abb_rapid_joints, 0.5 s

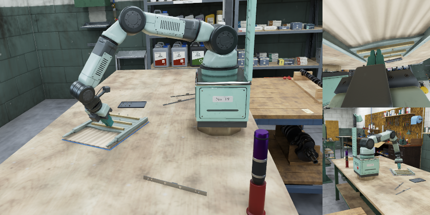R joints -17 70 10 76 -39 69 -21, 477 69 808, -21 -57 -80, 94 -35 0, 6. Camera 81 1213 1284, 13 -93 -33, -99 -12 -5
MoveAbsJ [-17.1,70.1,10.3,76.0,-38.7,68.6,-21.1], vmax, fine, tool0;
g_MoveTo 6.1;

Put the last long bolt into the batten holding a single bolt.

MoveAbsJ [-17.2,70.5,10.2,75.9,-38.8,68.4,-21.0], vmax, fine, tool0;
g_MoveTo 3.5;
